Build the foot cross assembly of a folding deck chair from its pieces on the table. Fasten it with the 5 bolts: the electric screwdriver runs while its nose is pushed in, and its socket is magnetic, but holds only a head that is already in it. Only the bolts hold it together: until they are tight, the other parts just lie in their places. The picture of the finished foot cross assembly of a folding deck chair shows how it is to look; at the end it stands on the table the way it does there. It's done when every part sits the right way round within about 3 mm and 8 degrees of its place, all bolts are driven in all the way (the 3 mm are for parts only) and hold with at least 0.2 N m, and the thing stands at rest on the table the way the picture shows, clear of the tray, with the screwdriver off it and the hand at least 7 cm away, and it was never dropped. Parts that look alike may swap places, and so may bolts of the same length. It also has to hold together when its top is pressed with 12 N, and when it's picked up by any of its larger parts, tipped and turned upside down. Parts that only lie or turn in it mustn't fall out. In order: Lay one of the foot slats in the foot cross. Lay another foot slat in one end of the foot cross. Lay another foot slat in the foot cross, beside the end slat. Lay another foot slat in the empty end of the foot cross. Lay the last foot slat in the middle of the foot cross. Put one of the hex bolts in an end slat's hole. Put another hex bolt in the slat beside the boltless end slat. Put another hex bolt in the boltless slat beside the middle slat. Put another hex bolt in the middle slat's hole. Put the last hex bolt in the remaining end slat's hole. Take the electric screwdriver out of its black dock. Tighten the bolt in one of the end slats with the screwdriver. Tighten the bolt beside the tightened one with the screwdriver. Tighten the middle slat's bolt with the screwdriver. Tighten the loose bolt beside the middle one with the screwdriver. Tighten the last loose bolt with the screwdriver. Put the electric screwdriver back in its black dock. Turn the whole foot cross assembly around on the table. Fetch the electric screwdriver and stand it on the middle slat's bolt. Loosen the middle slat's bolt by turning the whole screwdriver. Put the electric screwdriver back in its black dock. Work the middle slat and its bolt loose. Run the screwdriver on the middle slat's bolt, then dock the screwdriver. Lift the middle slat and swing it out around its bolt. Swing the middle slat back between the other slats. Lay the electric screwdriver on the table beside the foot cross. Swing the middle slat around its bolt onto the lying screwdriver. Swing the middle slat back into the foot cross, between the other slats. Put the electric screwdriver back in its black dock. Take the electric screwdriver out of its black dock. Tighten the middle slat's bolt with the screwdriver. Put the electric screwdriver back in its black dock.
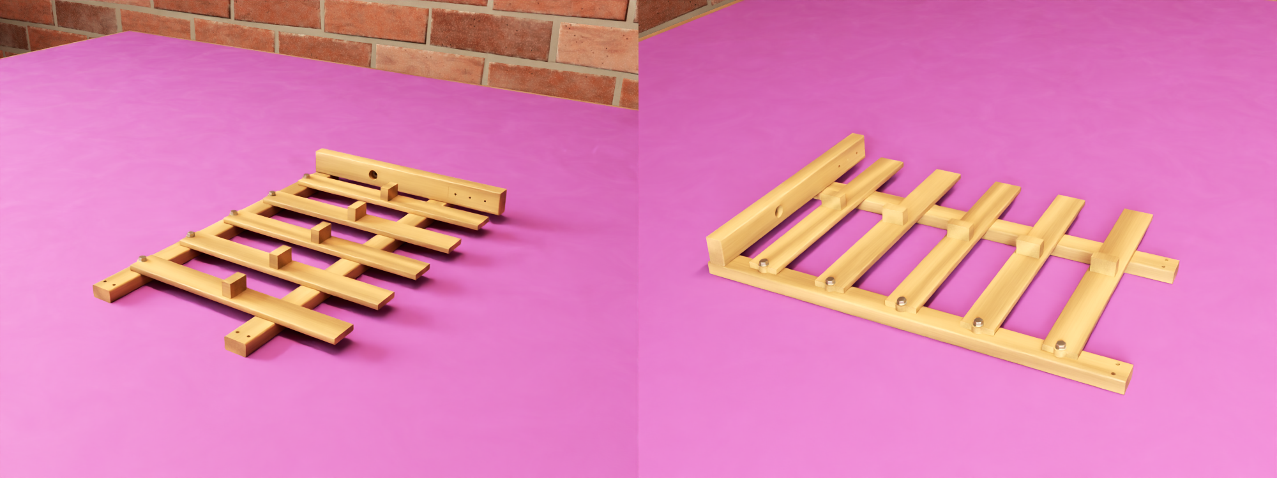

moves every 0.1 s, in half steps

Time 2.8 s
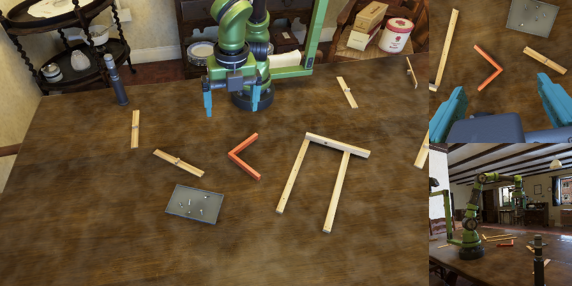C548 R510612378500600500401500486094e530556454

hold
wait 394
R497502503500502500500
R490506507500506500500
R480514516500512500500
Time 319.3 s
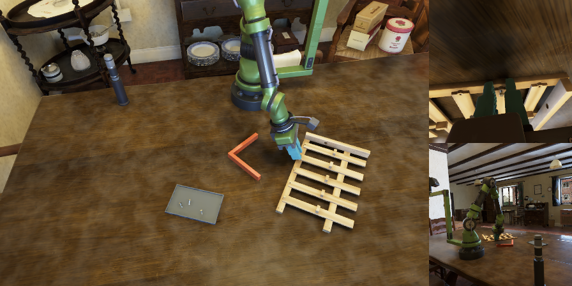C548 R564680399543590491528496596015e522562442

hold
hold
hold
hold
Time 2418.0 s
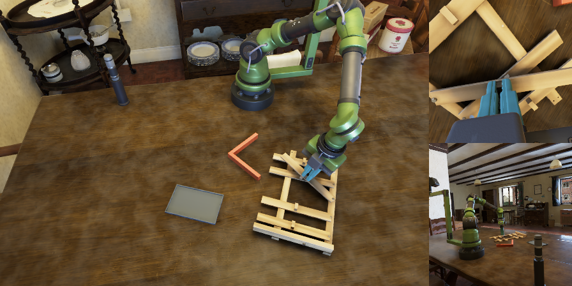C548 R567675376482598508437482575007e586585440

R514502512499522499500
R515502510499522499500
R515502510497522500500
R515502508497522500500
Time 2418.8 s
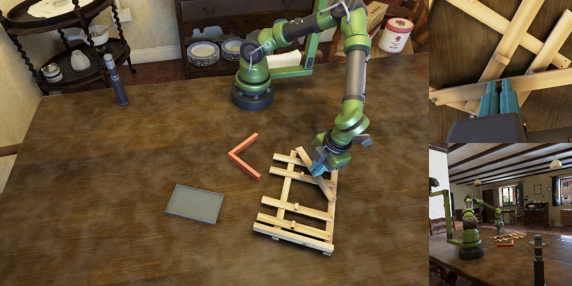C548 R573676380487599510466486593007e590586444

R515502505499522499500e487486498
R517500506497522497500
R517502506497522497500e496492504
R517502503497522497500e493490501
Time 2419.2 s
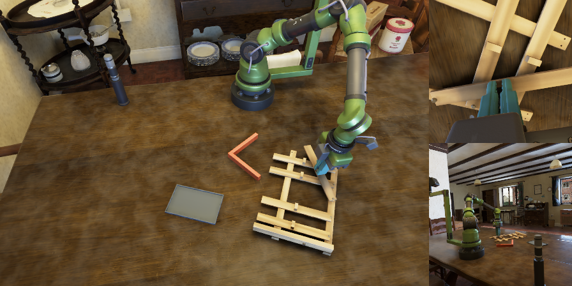C548 R577677381490599510482488598007e588584444

R515500502497520497500
R514500500499516499500e496496501
R511500500497512500500
R506500500499508499500e493492498
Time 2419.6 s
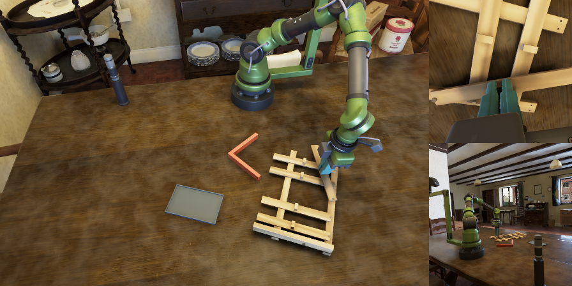C548 R580677381492599509494490599007e588583445

R503500500
Re492494497
hold
R500500500
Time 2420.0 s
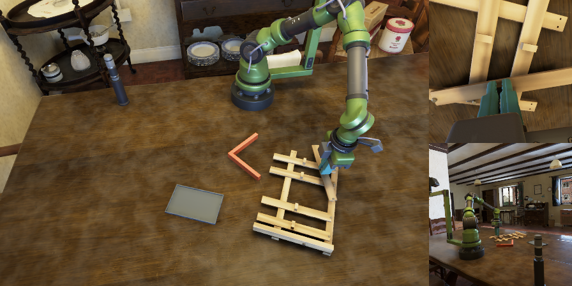C548 R580677381493599510494490599007e586582444

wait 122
R501498499500502500500
R503498500503504500500
R506496500503506500500
R508496500503508500500
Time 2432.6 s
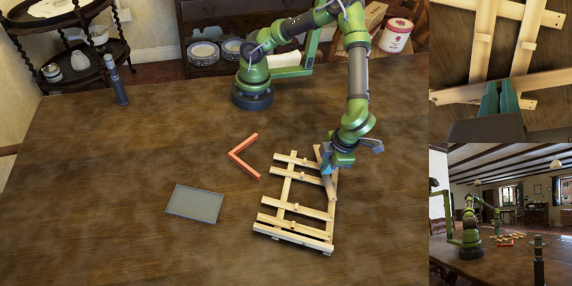C548 R581676381493599511497489599007e586583444

R510498499501510499500
R510500499501512499500
R508500500501514499500
R508500500500514500500
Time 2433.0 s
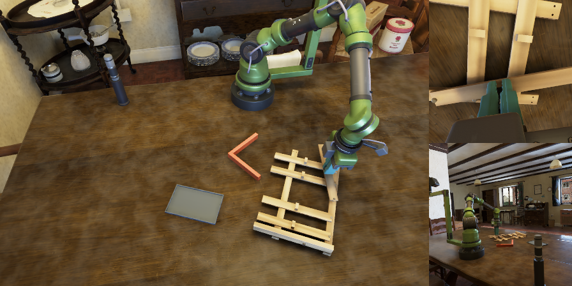C548 R583676381495599512505488599007e587584443

R508500500500514500500
R510500499499514499500
R510500499499514499500
R507500499500512500500
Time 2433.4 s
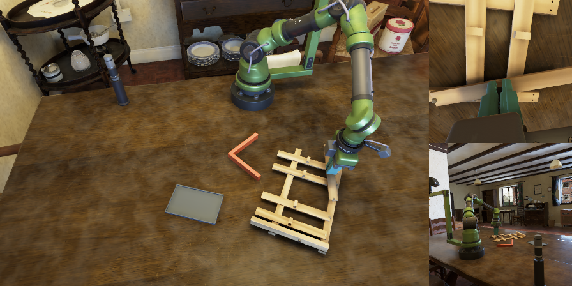C548 R585676381496599512516489598007e588584444

R504500499500508500500
R504500499
hold
hold
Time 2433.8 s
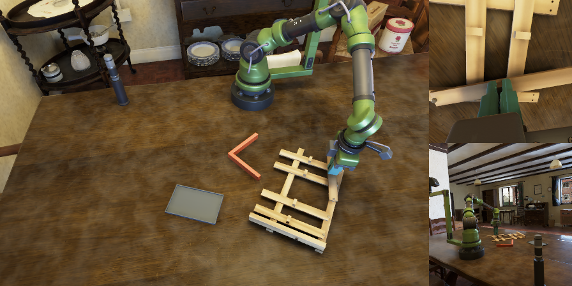C548 R586676381497599512519489598007e589585444

hold
hold
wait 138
R501500501500502500500
R503500500500506500500
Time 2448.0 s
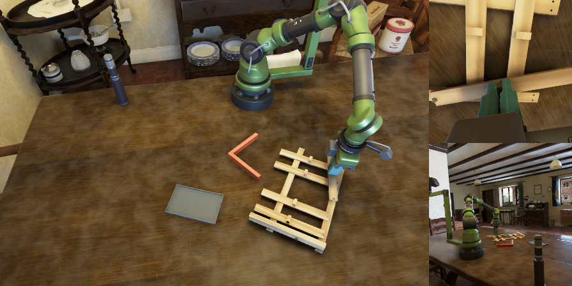C548 R586676381497599512519489598007e589585444

R507500499500510500500
R511498498500514500500
R513498496500516500500
R513500496500518500500
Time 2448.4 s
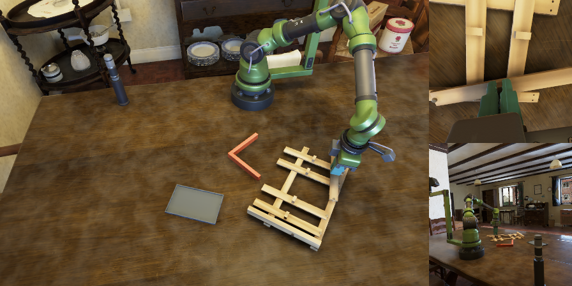C548 R588676380498599512528489595007e590586444

R513500496500518500500e499502496
R512500495501516499500
R509500495500514497500e495498494
R509500497499512499500
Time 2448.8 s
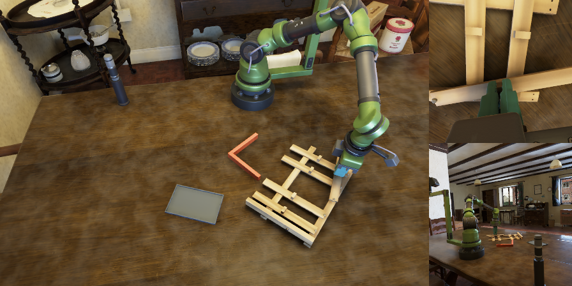C548 R591676379500599512540489591007e589587443

R507500499500508500500
hold
hold
hold
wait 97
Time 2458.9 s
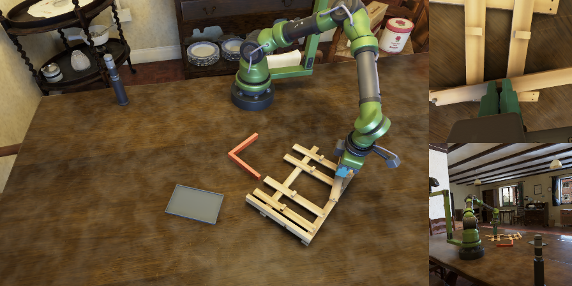C548 R591676379500599512543489590007e590587443

R499500501499500499500
R499502501497498500500
R496502501496496498500e491486503
R497504503494494497500
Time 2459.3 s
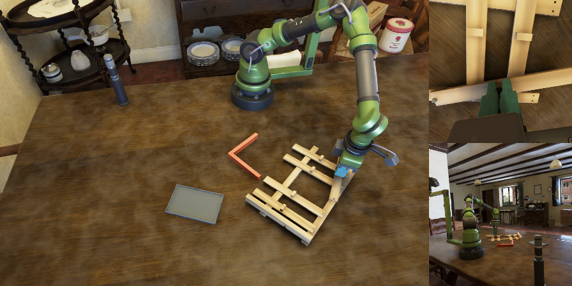C548 R591677379501600510540491591007e589586443

R497502503493498498500e488482505
R501504501493500498500
R500502500494500497500
R500502500496500498500
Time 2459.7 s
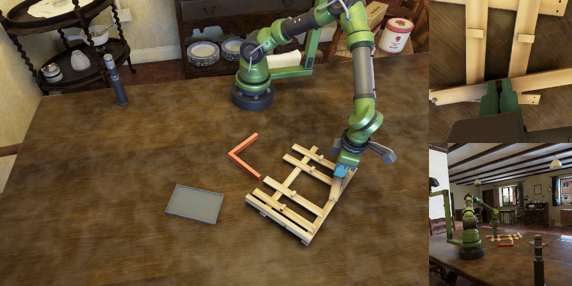C548 R591678380502600505540494592007e587583445

hold
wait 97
R500500500500500500519
hold
hold
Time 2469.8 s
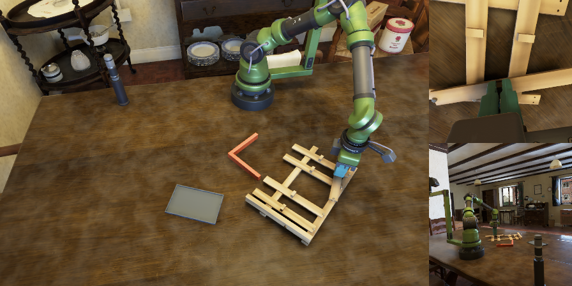C548 R591678380502600505540495592007e587583445

hold
hold
hold
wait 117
R500494500e492492500
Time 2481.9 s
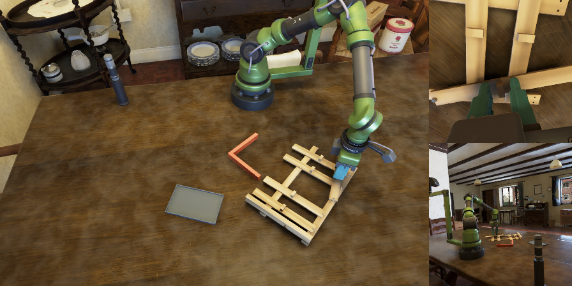C548 R591678380502600505540495592026e587583445

R500488500
R500476500e482480501
R500466500
R501456499
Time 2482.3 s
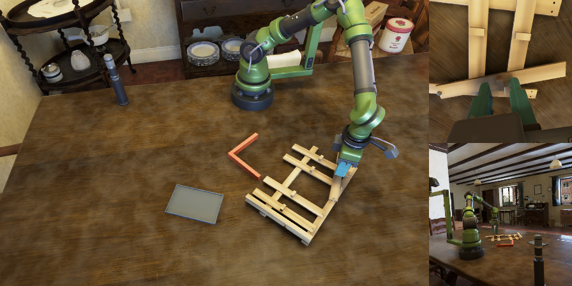C548 R591673380502600505540495591026e584579446

R501452501
R500454500e478476509
R499460499e473476503
R499470499
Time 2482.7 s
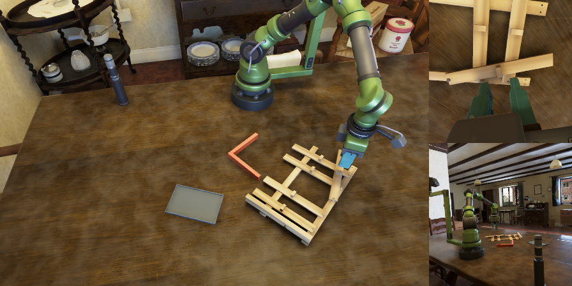C548 R591663380502600504540495592026e580574448

R500480500
R500490500
hold
hold
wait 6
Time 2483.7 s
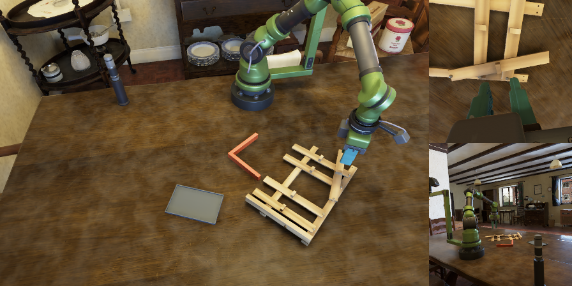C548 R591660380502600505540495592026e579573448

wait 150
R500500500500498500500
R501500501500496500500
R503500503501492499500
R503500506506484497500
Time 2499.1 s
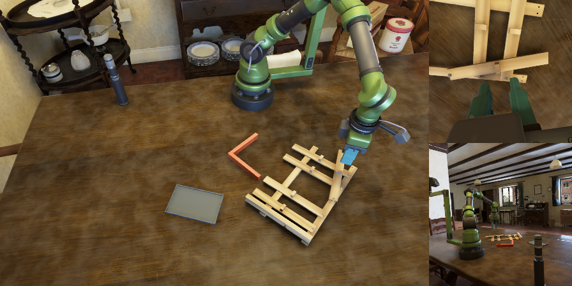C548 R591660380502600505537494593026e578573448

R503500509509476497500
R504502510510470496500
R504502513511468498500
R504502513513466499540
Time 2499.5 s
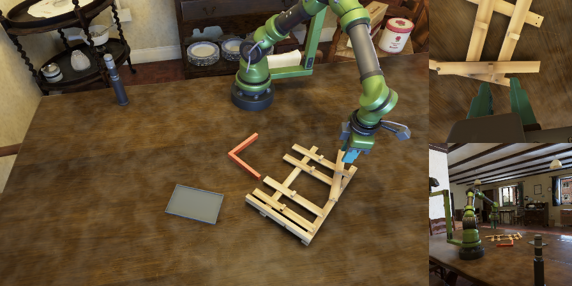C548 R592660382503599513516486598026e577573445

R504500513513466499540
R502500514511466500540
R502500514511464500540
R501500513513464502540
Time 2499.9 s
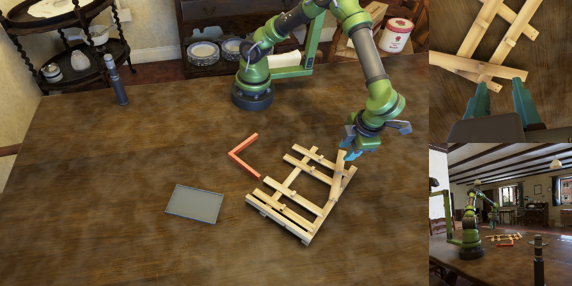C548 R593661385498597523489477597040e576574442

R501500513513466502540
R501500513513466502540
R500500511513466505500
R501500510511466506500
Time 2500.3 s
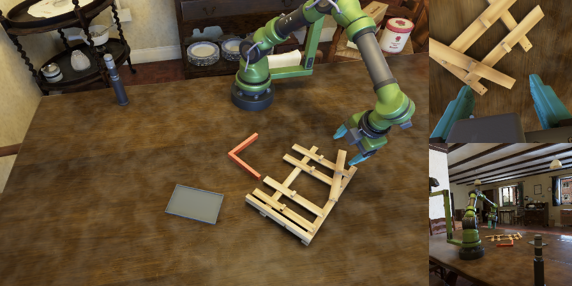C548 R593660388488595530465468588083e577577439

R502500511511466506500
R501500513511466506500
R500500511510466507500
R501500510510464507500
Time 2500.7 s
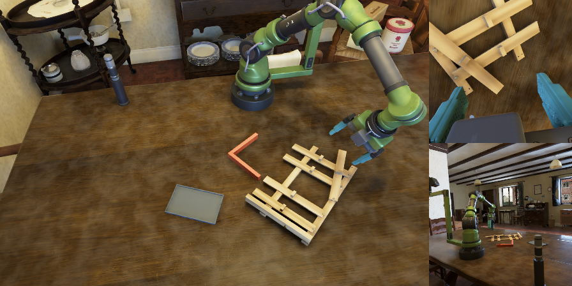C548 R593660391475591533445459573094e579579438

R500500508510464507500
R500500508508466509500
R500500508507466510500
R500500508507466510500
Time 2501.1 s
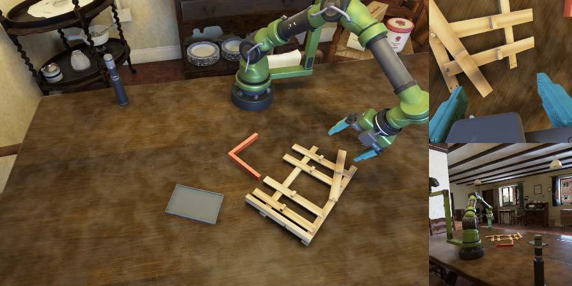C548 R593660392461587530431451553094e581581439

R500500508507466510500
R500500506507466510500
R500500506505466512500
R503498506504464513500
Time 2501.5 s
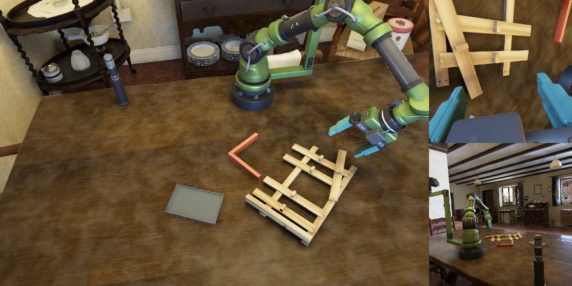C548 R593660394447582522424443531094e584582441

R501498507504464513500
R500498506502466511500
R500498506502466511500
R503498506501466513500e505494517
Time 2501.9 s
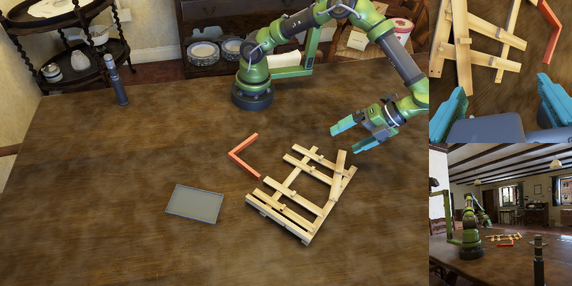C548 R593660395435576508424435508094e587582446

R504498504501466513500
R503498503498466513500e494488508
R500500503498466513500e486486502
R501498501498466513500e488486505
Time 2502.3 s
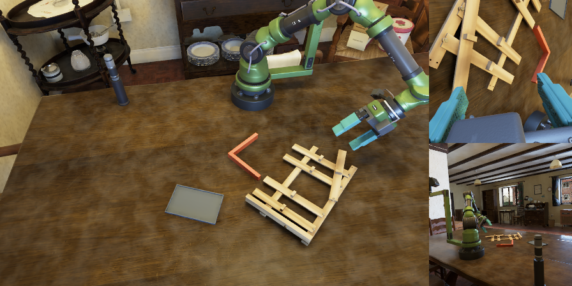C548 R593660396429569489432428489094e586579448

R506498503497466511500e491488508
R506500503497466511500e491488508
R506500503495466513500
R506498503494464511500e494488511
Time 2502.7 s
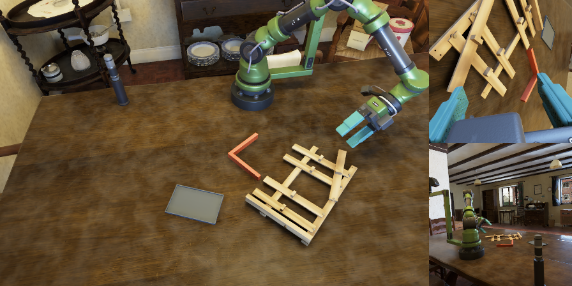C548 R594659396428562468444421474094e585577450

R506498503494464511500
R507498502494466511500e489488502
R508498503493466510500
R508498503491466508500e490488510
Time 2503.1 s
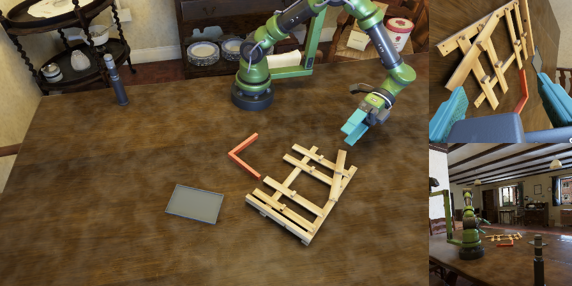C548 R596659397435554446458416465094e582574452

R510500505491466508500e490490504
R508498503491466508500
R510498505491466508500e491490505
R510498505490466507500
